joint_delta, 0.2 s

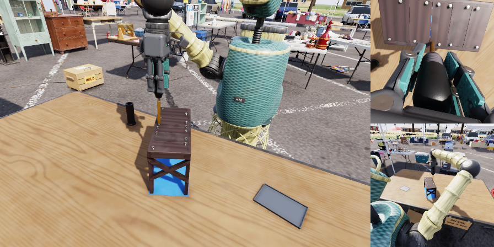R joints 141 31 52 89 -48 -87 118, 749 -165 337, 0 -1 -100, 97 24 0, 33. Torso joints 436. Base. Camera 1244 162 564, -77 -36 -53, -45 89 5

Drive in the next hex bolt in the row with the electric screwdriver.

R500500500500500500500490 B500500500
